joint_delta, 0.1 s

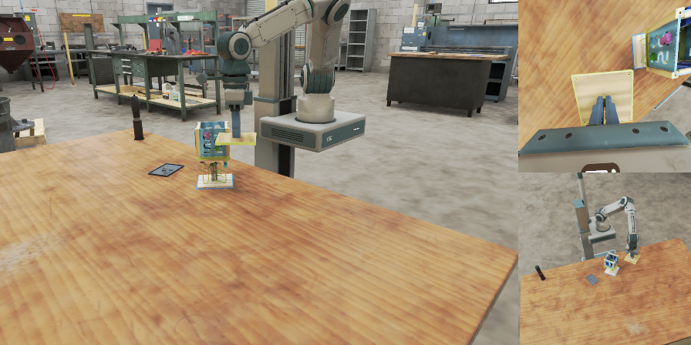R joints 45 46 -53 87 39 66 32, 182 -555 972, 1 -1 -100, -67 74 -1, 4. Torso joints 509. Base. Camera 907 -1250 1231, -64 69 -35, 74 68 0

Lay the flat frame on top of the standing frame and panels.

R517457484534470506450496 B500500500
